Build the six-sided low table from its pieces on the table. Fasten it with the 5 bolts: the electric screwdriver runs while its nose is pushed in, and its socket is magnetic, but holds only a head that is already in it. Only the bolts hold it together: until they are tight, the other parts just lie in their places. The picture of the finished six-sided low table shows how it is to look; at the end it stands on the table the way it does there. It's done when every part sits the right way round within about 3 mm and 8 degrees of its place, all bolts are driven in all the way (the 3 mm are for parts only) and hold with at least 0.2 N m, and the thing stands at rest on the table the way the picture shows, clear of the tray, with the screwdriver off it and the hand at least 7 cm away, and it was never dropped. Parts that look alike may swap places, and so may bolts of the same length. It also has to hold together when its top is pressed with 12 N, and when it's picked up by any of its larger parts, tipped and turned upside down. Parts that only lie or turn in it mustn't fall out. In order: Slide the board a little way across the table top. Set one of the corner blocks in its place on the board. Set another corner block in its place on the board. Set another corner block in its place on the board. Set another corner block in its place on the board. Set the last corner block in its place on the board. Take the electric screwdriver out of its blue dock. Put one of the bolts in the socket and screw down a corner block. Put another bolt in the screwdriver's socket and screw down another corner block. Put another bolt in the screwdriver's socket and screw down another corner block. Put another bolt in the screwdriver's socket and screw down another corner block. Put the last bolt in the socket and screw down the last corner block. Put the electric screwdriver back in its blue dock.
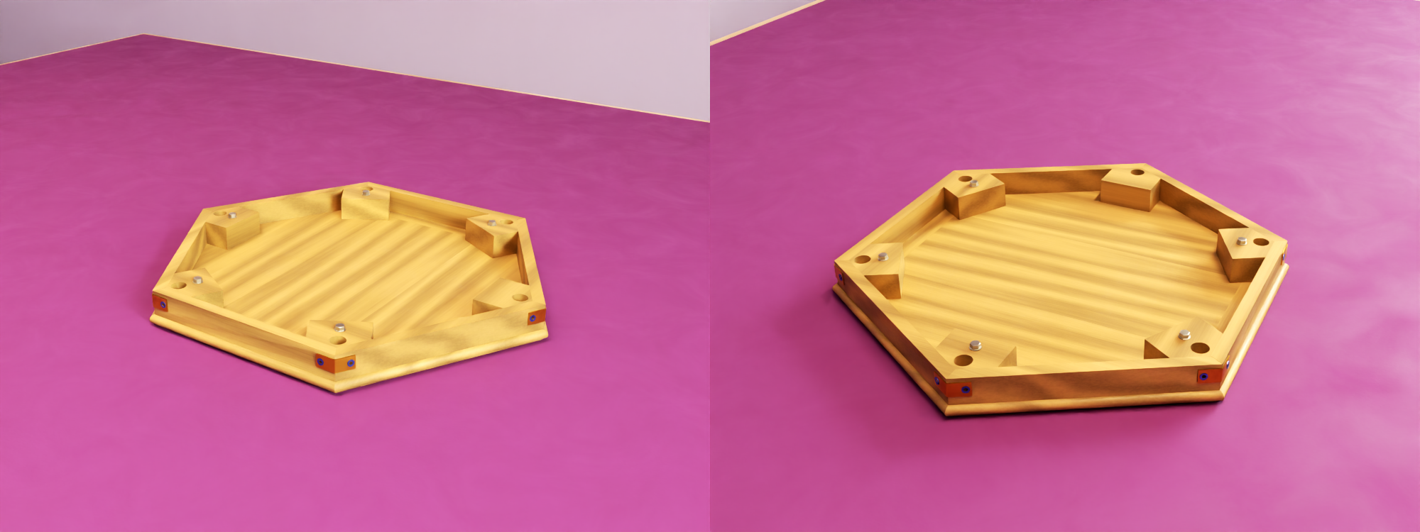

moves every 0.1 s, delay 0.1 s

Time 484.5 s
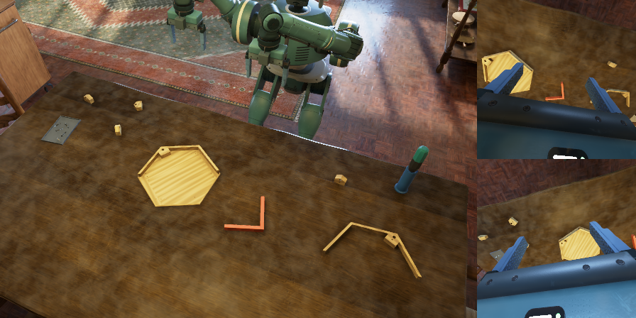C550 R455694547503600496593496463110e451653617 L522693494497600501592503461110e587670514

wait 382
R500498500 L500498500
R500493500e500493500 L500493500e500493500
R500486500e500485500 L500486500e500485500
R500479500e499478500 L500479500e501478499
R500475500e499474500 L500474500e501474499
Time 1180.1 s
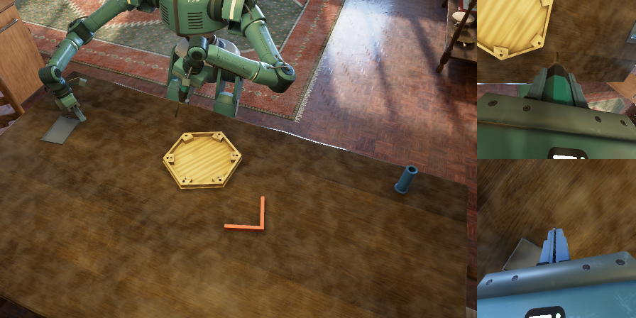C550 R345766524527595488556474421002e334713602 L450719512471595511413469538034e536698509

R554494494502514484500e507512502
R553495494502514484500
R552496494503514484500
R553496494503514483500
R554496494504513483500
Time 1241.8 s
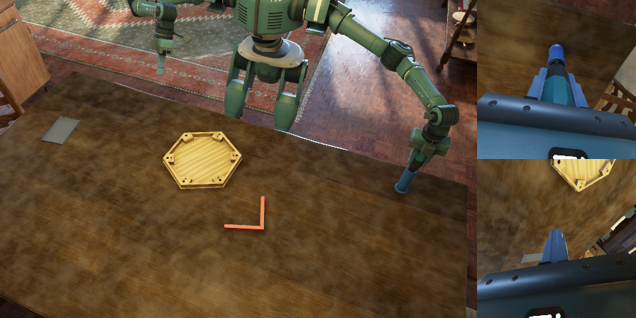C550 R427718533481584450544462419000e397690619 L649742447496600501592504461034e635686523

L500503500
L500503500
L500504500
hold
L500499500
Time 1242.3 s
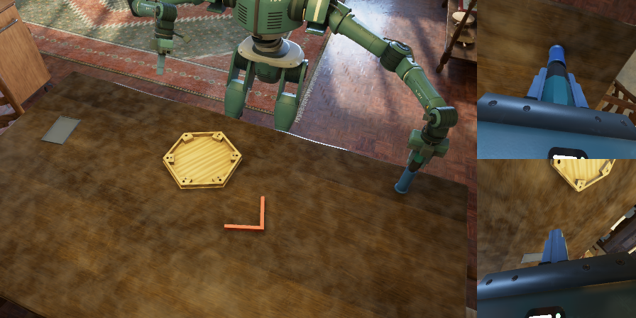C550 R427718533481584449544461419000e397690619 L649744447496600501592504461034e635687523

hold
hold
hold
hold
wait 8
L500500499500500500526
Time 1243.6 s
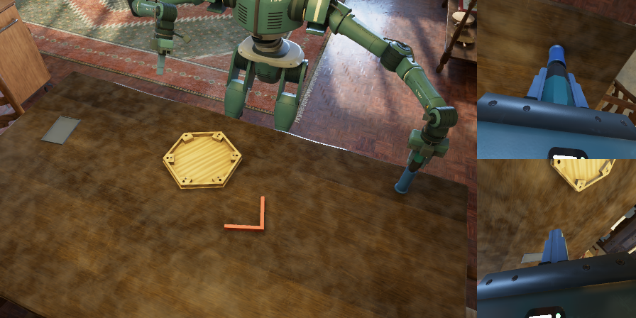C550 R427718533481584450544461419000e397690619 L649744447496600501592504461034e635687523

hold
L500501500
hold
hold
hold
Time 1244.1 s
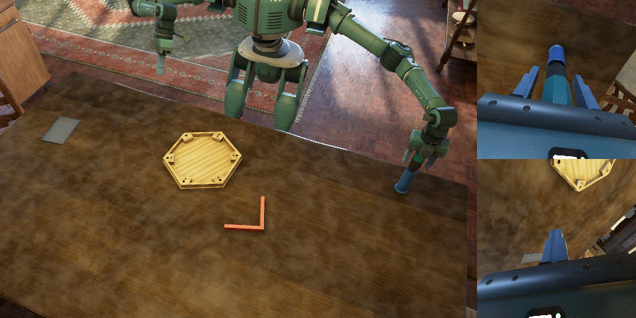C550 R427718533481584449544461419000e397690619 L649744447496600501592504461060e635687523

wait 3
L500499500
L500496500
L500492500
L500486500
L500479500
L500472500
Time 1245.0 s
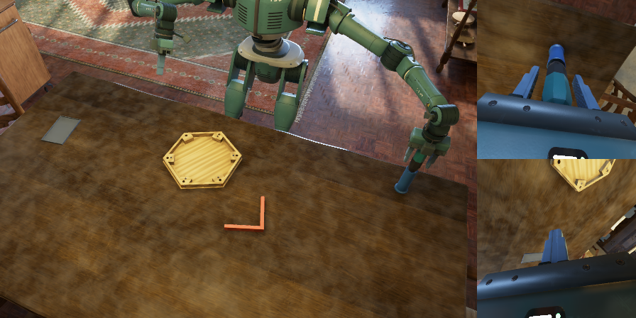C550 R427718533481584450544461419000e397690619 L649741447496600501592504461060e635686523

L500467500
L500463501
L500463501
L500467500
L499473500
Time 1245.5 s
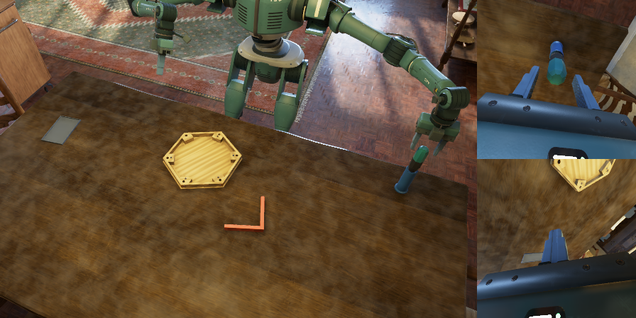C550 R427718533481584450544462419000e397690619 L649726447496600501592504461060e636681522

L500480500
L500487500
L500493500
hold
hold
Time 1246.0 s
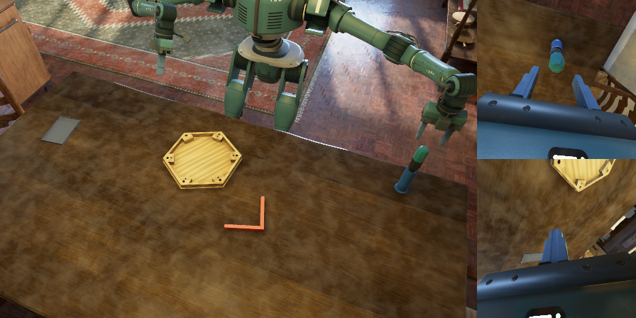C550 R427718533481584449544461419000e397690619 L649714447496600501592504461060e634677520

hold
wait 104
R500500500500500500540
R500500500500500500540
R500500500500500500540
R500500500500500500540
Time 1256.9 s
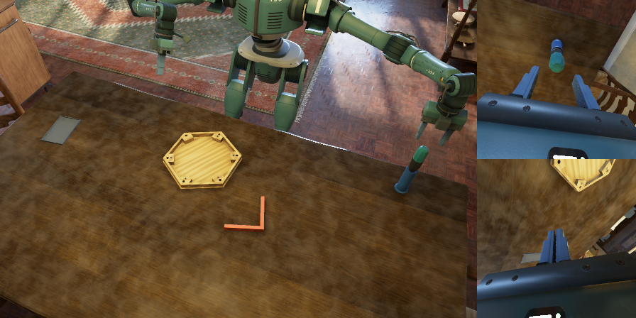C550 R427718533481584449544461419002e397690619 L649714447496600501592504461060e634677520

R500500500500500500540
R500500500500500500535
hold
hold
hold
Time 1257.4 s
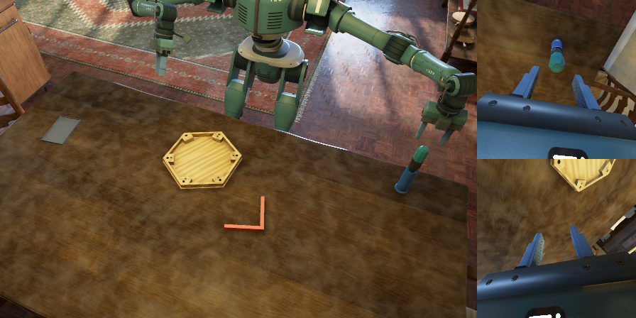C550 R427718533481584449544461419052e397690619 L649714447496600501592504461060e634677520

hold
hold
hold
hold
hold
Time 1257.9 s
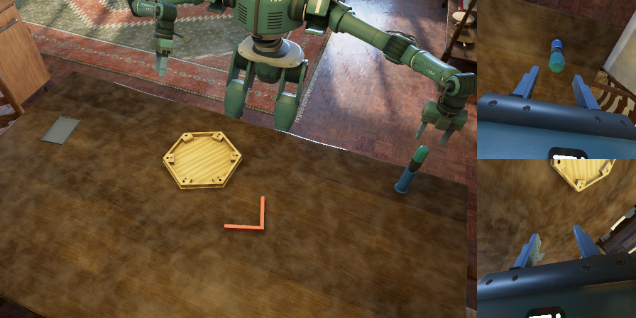C550 R427718533481584449544461419060e397690619 L649714447496600501592504461060e634677520

hold
hold
hold
hold
hold
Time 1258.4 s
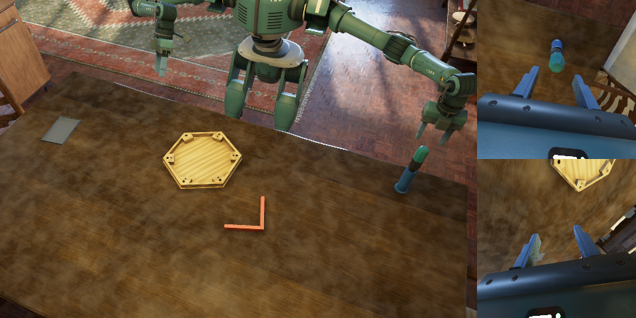C550 R427718533481584449544461419060e397690619 L649714447496600501592504461060e634677520

done
